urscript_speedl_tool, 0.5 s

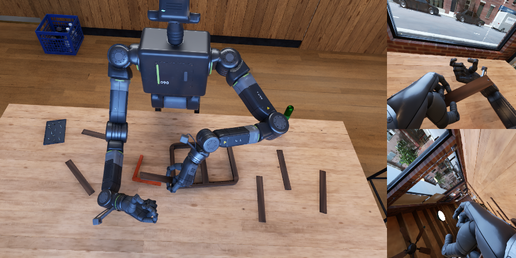R -102 879 341, 50 -87 -1, 74 43 -51, 24, tips 17 20 106, 17 75 107, 6 43 74, -10 40 66, -21 39 59. L -51 926 459, -73 68 5, -6 -14 99, 13, tips 17 -27 107, 18 -65 107, 6 -45 63, -10 -42 56, -22 -41 51. Base. Camera 1881, 4 79 61, 100 -6 0

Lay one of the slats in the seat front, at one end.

speedl(in_tool([0.000, 0.000, 0.000, 0.00, 0.00, 0.00]), a=5) # right
rq_move(188) # right
set_thumb([0.000, 0.000, 0.000]) # right
set_index([0.000, 0.000, 0.000]) # right
set_middle([0.000, 0.000, 0.000]) # right
set_ring([0.000, 0.000, 0.000]) # right
set_little([0.000, 0.000, 0.000]) # right
speedl(in_tool([-0.083, 0.095, 0.041, -0.47, -0.30, 0.85]), a=5) # left
rq_move(255) # left
set_thumb([0.000, 0.000, 0.000]) # left
set_index([0.000, 0.000, 0.000]) # left
set_middle([0.000, 0.000, 0.000]) # left
set_ring([0.000, 0.000, 0.000]) # left
set_little([0.000, 0.000, 0.000]) # left
set_base([0.000, 0.000, 0.000])
